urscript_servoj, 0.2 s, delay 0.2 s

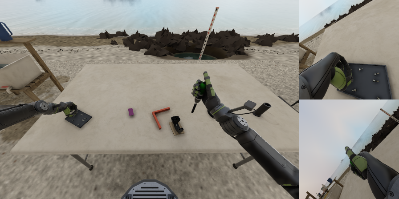R joints 3 53 -13 124 153 2 -11, 473 -174 303, 33 93 17, 92 -35 15, 0, tips 66 95 80, 22 45 81, 6 36 72, -11 34 69, -29 47 76. L joints 81 67 -113 67 115 -23 -4, 540 501 12, 2 -18 -98, -99 -12 0, 0, tips 18 -41 105, 19 -54 107, 7 -45 63, -10 -43 56, -22 -42 51. Torso joints 379. Base. Head 0 45. Camera 103 1 590, 71 0 -71, 0 -100 0
servoj([0.0498, 0.9188, -0.2199, 2.1629, 2.6688, 0.0268, -0.1871]) # right
rq_move(255) # right
set_thumb([0.066, 0.095, 0.080]) # right
set_index([0.022, 0.045, 0.081]) # right
set_middle([0.006, 0.036, 0.072]) # right
set_ring([-0.011, 0.034, 0.069]) # right
set_little([-0.029, 0.047, 0.076]) # right
servoj([1.4089, 1.1774, -1.9698, 1.1651, 2.0007, -0.3944, -0.0757]) # left
rq_move(255) # left
set_thumb([0.018, -0.041, 0.105]) # left
set_index([0.019, -0.054, 0.107]) # left
set_middle([0.007, -0.045, 0.063]) # left
set_ring([-0.010, -0.043, 0.056]) # left
set_little([-0.022, -0.042, 0.051]) # left
set_torso([0.379])
set_base([0.000, 0.000, 0.0000])
set_head([0.0006, 0.7860])

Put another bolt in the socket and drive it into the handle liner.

servoj([0.0679, 0.9074, -0.2385, 2.1527, 2.6674, 0.0217, -0.1861]) # right
set_thumb([0.064, 0.096, 0.080]) # right
set_index([0.022, 0.045, 0.079]) # right
set_middle([0.006, 0.037, 0.070]) # right
set_ring([-0.011, 0.035, 0.067]) # right
set_little([-0.029, 0.048, 0.076]) # right
servoj([1.4255, 1.1841, -1.9835, 1.1850, 1.9763, -0.3922, -0.0468]) # left
set_thumb([0.018, -0.045, 0.103]) # left
set_index([0.020, -0.049, 0.105]) # left
set_little([-0.021, -0.041, 0.052]) # left
set_base([0.000, 0.000, -0.0001])
